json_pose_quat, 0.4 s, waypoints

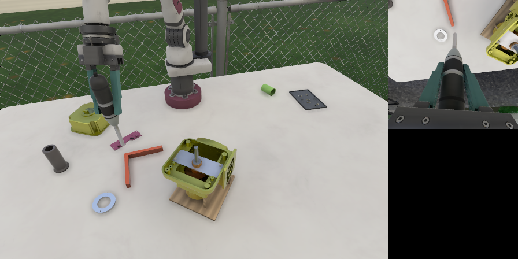R 421 -237 277, 36 -12 -92, 32 95 0, 36. Camera 866 -125 561, -74 15 -65, 22 97 -4
{"arm": {"position": [0.421, -0.237, 0.277], "rotation": [0.193, 0.160, 0.968, -0.031], "gripper": 0.036}}

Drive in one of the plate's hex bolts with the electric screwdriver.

{"arm": {"position": [0.462, -0.146, 0.296], "rotation": [0.205, -0.013, 0.979, 0.011], "gripper": 0.026}}
